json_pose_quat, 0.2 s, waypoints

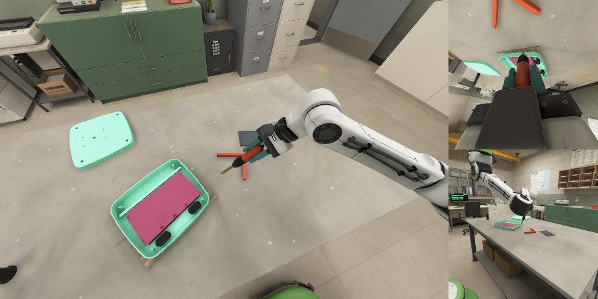R 729 -2 974, 17 55 -82, -93 -18 -31, 30. Base. Head -20 56. Camera 509 171 1396, 52 -19 -83, -34 -94 0
{"arm": {"position": [0.729, -0.002, 0.974], "rotation": [0.285, -0.759, 0.575, 0.105], "gripper": 0.030}, "base": [0.000, 0.000, 0.000], "head": [-0.347, 0.979]}

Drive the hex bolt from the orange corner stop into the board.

{"arm": {"position": [0.732, 0.047, 0.985], "rotation": [0.222, -0.794, 0.560, 0.080], "gripper": 0.000}}
